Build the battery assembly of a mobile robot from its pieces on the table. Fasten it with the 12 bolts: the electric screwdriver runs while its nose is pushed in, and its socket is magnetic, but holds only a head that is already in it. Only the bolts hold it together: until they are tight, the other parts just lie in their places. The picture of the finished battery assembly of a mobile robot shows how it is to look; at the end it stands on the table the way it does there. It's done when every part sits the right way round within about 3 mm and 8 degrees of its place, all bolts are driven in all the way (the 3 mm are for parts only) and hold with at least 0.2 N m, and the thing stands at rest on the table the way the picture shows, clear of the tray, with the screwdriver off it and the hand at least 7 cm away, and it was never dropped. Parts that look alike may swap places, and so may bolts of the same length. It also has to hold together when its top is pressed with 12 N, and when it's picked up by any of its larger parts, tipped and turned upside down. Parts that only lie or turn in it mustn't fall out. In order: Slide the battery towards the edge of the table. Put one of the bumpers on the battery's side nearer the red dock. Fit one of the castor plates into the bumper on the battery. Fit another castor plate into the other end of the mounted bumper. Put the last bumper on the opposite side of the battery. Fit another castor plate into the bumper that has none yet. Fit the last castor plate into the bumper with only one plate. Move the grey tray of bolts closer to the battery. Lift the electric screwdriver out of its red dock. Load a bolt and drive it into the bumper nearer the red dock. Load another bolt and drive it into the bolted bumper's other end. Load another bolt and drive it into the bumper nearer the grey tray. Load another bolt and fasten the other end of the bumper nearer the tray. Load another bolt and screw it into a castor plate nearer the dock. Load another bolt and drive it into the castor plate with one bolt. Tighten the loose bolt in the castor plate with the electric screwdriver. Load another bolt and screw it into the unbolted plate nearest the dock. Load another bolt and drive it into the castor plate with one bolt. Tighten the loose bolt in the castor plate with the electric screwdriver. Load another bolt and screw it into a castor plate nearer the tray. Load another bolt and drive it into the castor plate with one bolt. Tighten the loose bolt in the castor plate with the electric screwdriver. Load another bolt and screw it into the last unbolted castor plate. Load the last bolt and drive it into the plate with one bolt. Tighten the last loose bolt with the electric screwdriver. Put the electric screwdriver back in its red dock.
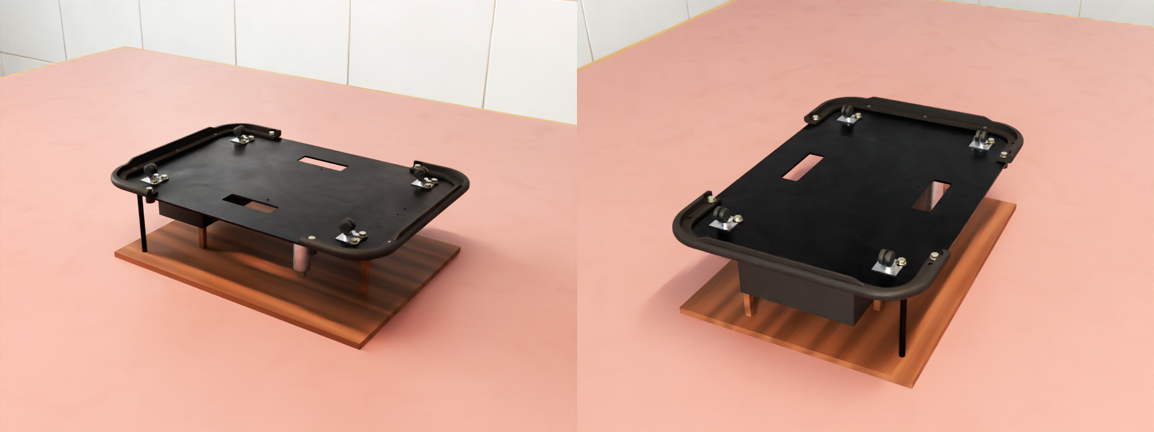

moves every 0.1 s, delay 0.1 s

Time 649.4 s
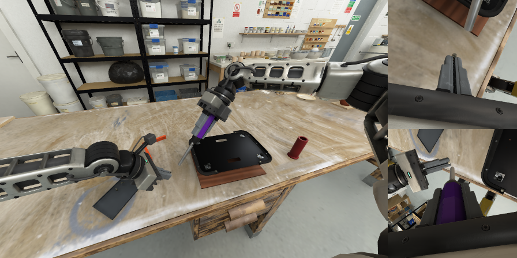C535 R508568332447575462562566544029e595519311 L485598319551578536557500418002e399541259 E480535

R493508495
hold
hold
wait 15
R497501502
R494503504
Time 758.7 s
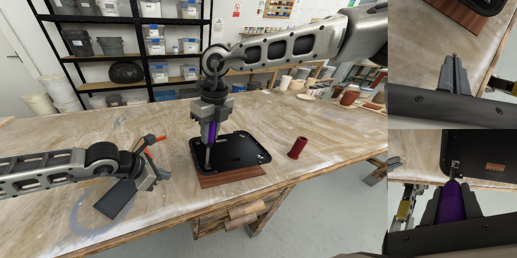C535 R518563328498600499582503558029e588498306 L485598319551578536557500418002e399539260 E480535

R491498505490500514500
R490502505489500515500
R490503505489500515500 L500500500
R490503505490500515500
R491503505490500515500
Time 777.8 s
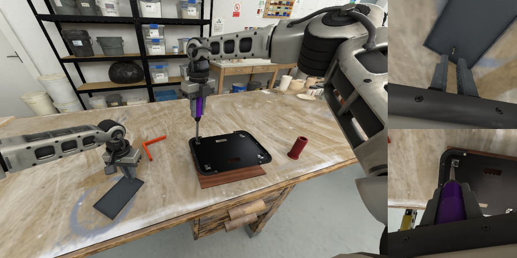C535 R510563362499600500582501558029e565502315 L444614330500600500400500507015e410539270 E480535

hold
hold
hold
hold
hold
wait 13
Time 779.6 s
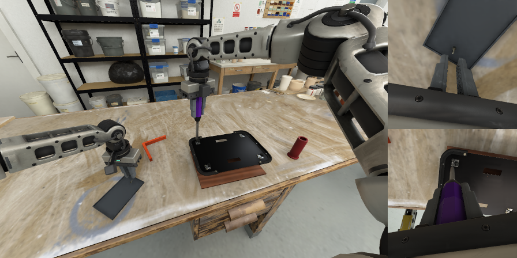C535 R510563362499600500582501558029e565502315 L444614330500600500400500507015e410539270 E480535

hold
hold
hold
hold
hold
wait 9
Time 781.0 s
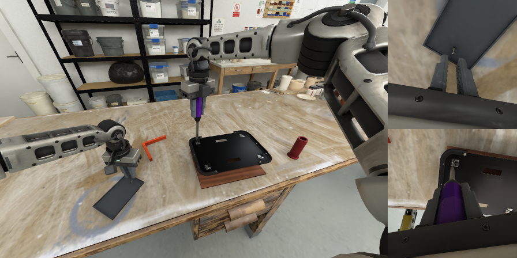C535 R510563362499600500582501558029e565502315 L444614330500600500400500507015e410539270 E480535

hold
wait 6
R500501500 L500502499500500500496
R500504500 L499508494
R500508500 L499514492
R500509500 L499513495
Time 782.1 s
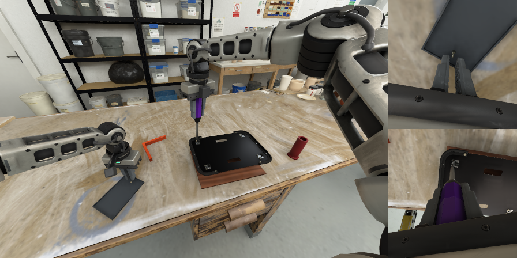C535 R510565362499600500582501558029e565503316 L444617328500600500400500507011e409540269 E480535

R500508500 L500510499
R500505500
R500503500 L500502499500499500496
R500502500
R500502499
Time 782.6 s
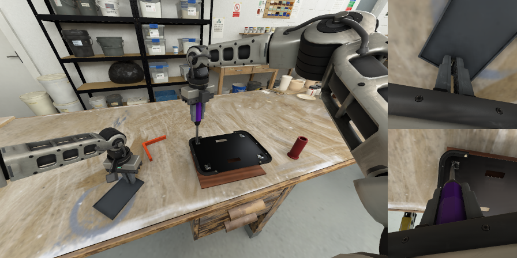C535 R510568362499600500582501558029e565504316 L444620327500600500400500506007e409542269 E480535

R500502500
R500501500
R500500500 L498500498
L496500496
L496500495
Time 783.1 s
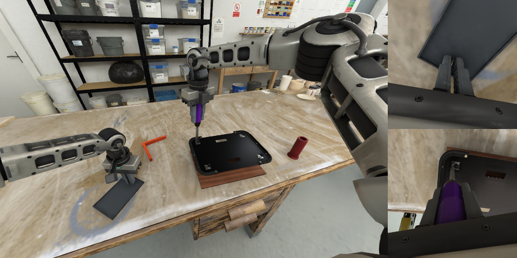C535 R510569362499600500582501558029e566505316 L443620327500600500400500506007e408542268 E480535

L497500496
hold
L499500500500500500505
L500500500
hold
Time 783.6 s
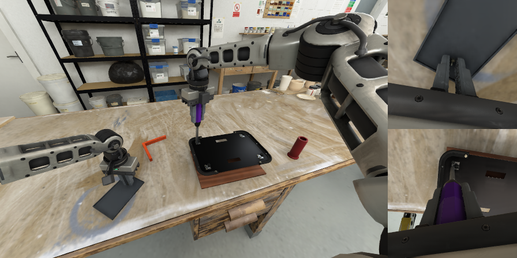C535 R510569362499600500582501558029e566505316 L443620326500600500400500506012e407542267 E480535

hold
L500500501
L501500504
L501500507
hold
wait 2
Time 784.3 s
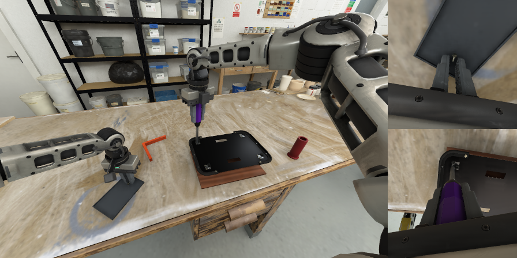C535 R510569362499600500582501558029e566505316 L443620328500600500400500506012e408542268 E480535

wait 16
L499500500500501500500
R501499500 L499501500
L500501500
R500500500 L500501500500500500489
hold
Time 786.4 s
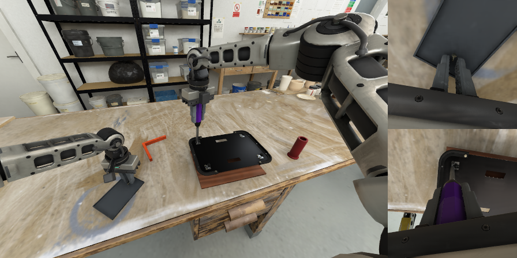C535 R511569362499600500582501558029e566505316 L443620328500600500400500507003e408542268 E480535

hold
R500500499
R500500500
hold
L501497500
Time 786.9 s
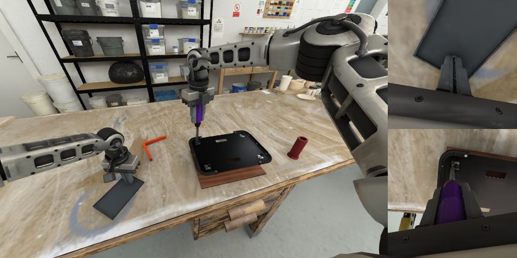C535 R511570362499600500582501558029e566505316 L443620328500600500400500507002e408542268 E480535

L501486499500499500500
R500500499 L502478498499496500500
R501500500 L507482497497490498500
L510490497496484497500
R500500501 L512495496495482497500
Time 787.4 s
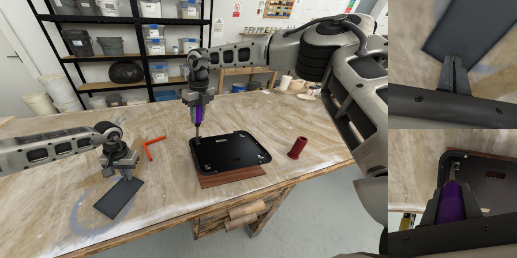C535 R511570362499600500582501558029e566505316 L445613327502600497400502496002e408539269 E480535

R500502500500500499500 L512496496495483498500
R500503500 L512496496495483498500
R500505500 L512496496495483497500
L512497496495483497500
R500505500 L511497496495483497500
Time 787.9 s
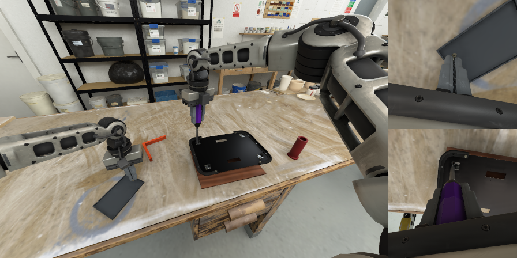C535 R510570362499600500582501558029e565505317 L451610325509599490407505464002e410539270 E480535

L511496497495482497500
L512496497495482497500
L512496497495483497500
L512496497495483497500e501497501
R501504500 L512496496495483497500
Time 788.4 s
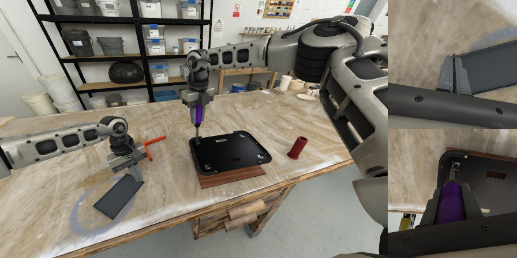C535 R510571362499600500582501558029e565505317 L458608323519597485425504435002e411539271 E480535

L512496497495483497500
L512497497495482497500
L512496498496482496500
L512496498497483496500
L513496498498483495500
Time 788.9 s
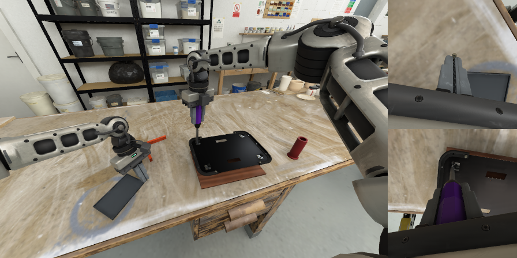C535 R510571362499600500582501558029e566506317 L464606321530594485451502413002e409540270 E480535

L513496499499482495500
L512496499500482494500
L512496499500483494500
R500502500 L512496499500483494500
R500499500 L512496499500483494500
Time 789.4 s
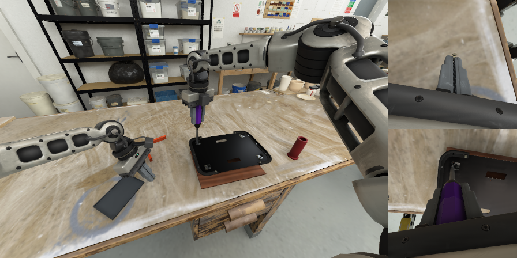C535 R510571362499600500582501558029e566506317 L471604320542590496482504402002e404541265 E480535

R501496500 L512496499500483494500
R501495500 L512496499500483495500
R500493500 L511495499501482495500e493494494
R500491500 L511495499501482494500
R500489499 L510495499500483494500
